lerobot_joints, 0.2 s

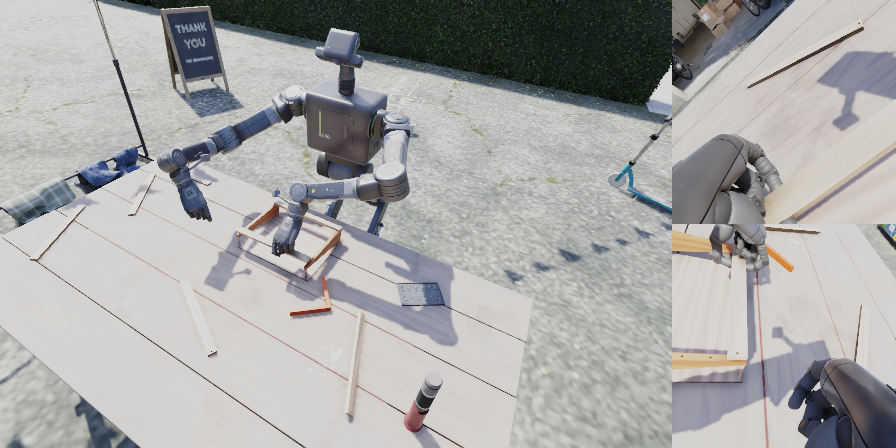R joints 65 33 -40 60 81 -93 -39, 560 -251 127, -29 -2 -96, 48 86 -16, 28, tips 17 17 107, 16 76 108, 6 44 74, -10 40 66, -21 39 60. L joints 90 25 -108 100 44 -68 89, 523 61 72, 0 4 -100, -100 1 0, 12, tips 17 -28 106, 18 -64 108, 6 -45 63, -10 -43 56, -22 -41 51. Torso joints 271. Base. Camera 1210 611 948, -68 -35 -65, -50 87 5
{"right_j1.pos": 65.0, "right_j2.pos": 32.9, "right_j3.pos": -40.4, "right_j4.pos": 60.1, "right_j5.pos": 80.7, "right_j6.pos": -92.5, "right_j7.pos": -39.3, "right_grip.pos": 29, "right_thumb_x.pos": 16.6, "right_thumb_y.pos": 16.9, "right_thumb_z.pos": 106.6, "right_index_x.pos": 16.5, "right_index_y.pos": 75.9, "right_index_z.pos": 107.6, "right_middle_x.pos": 6.4, "right_middle_y.pos": 43.6, "right_middle_z.pos": 74.0, "right_ring_x.pos": -9.9, "right_ring_y.pos": 40.4, "right_ring_z.pos": 66.1, "right_little_x.pos": -21.0, "right_little_y.pos": 39.0, "right_little_z.pos": 59.6, "left_j1.pos": 90.4, "left_j2.pos": 24.9, "left_j3.pos": -108.4, "left_j4.pos": 100.1, "left_j5.pos": 44.1, "left_j6.pos": -68.5, "left_j7.pos": 89.4, "left_grip.pos": 12, "left_thumb_x.pos": 17.0, "left_thumb_y.pos": -28.2, "left_thumb_z.pos": 106.4, "left_index_x.pos": 17.8, "left_index_y.pos": -64.0, "left_index_z.pos": 107.6, "left_middle_x.pos": 6.2, "left_middle_y.pos": -45.5, "left_middle_z.pos": 62.6, "left_ring_x.pos": -10.0, "left_ring_y.pos": -43.3, "left_ring_z.pos": 55.8, "left_little_x.pos": -21.8, "left_little_y.pos": -41.5, "left_little_z.pos": 51.1, "t1.pos": 271.5, "forward.pos": 0.0, "left.pos": 0.0, "turn_left.pos": 0.0}

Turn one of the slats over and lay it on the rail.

{"right_j1.pos": 65.0, "right_j2.pos": 32.9, "right_j3.pos": -40.4, "right_j4.pos": 60.2, "right_j5.pos": 80.7, "right_j6.pos": -92.5, "right_j7.pos": -39.3, "right_grip.pos": 29, "right_thumb_x.pos": 16.5, "right_thumb_y.pos": 16.9, "right_thumb_z.pos": 106.6, "right_index_x.pos": 16.5, "right_index_y.pos": 76.0, "right_index_z.pos": 107.5, "right_middle_x.pos": 6.4, "right_middle_y.pos": 43.5, "right_middle_z.pos": 73.6, "right_ring_x.pos": -9.9, "right_ring_y.pos": 40.5, "right_ring_z.pos": 66.1, "right_little_x.pos": -21.3, "right_little_y.pos": 39.4, "right_little_z.pos": 59.2, "left_j1.pos": 90.4, "left_j2.pos": 25.1, "left_j3.pos": -108.4, "left_j4.pos": 100.1, "left_j5.pos": 44.1, "left_j6.pos": -68.4, "left_j7.pos": 89.3, "left_grip.pos": 0, "left_thumb_x.pos": 17.0, "left_thumb_y.pos": -35.2, "left_thumb_z.pos": 103.4, "left_index_x.pos": 19.5, "left_index_y.pos": -53.2, "left_index_z.pos": 101.9, "left_middle_x.pos": 6.2, "left_middle_y.pos": -45.0, "left_middle_z.pos": 63.0, "left_ring_x.pos": -10.1, "left_ring_y.pos": -43.5, "left_ring_z.pos": 55.5, "left_little_x.pos": -21.4, "left_little_y.pos": -41.5, "left_little_z.pos": 51.2, "t1.pos": 271.5, "forward.pos": 0.0, "left.pos": 0.0, "turn_left.pos": 0.0}
